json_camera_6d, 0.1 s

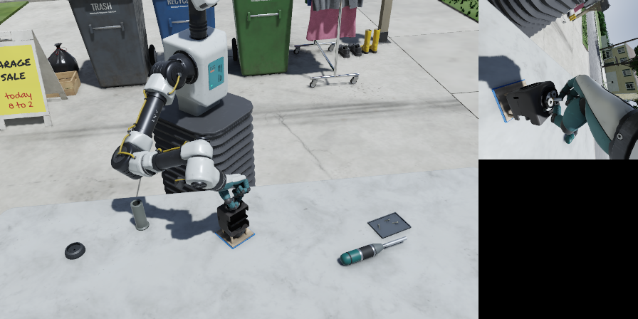R 3 140 1274, 44 81 39, 35 -55 76, 3, tips 18 35 106, 18 60 107, 7 45 65, -10 42 58, -21 41 53. Base. Camera 1750, -6 -81 -58
{"arm": {"position": [0.003, 0.140, 1.274], "rotation": [-0.827, 0.198, 0.526, 0.349, -0.552, 0.757], "gripper": 0.003, "thumb": [0.018, 0.035, 0.106], "index": [0.018, 0.060, 0.107], "middle": [0.007, 0.045, 0.065], "ring": [-0.010, 0.042, 0.058], "little": [-0.021, 0.041, 0.053]}, "base": [0.000, 0.000, 0.000]}

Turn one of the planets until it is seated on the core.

{"arm": {"position": [0.003, 0.140, 1.274], "rotation": [-0.827, 0.199, 0.526, 0.349, -0.552, 0.757], "gripper": 0.000, "thumb": [0.017, 0.037, 0.105], "index": [0.018, 0.057, 0.106], "middle": [0.007, 0.044, 0.066], "ring": [-0.010, 0.042, 0.058], "little": [-0.021, 0.040, 0.054]}, "base": [0.000, 0.000, 0.000]}
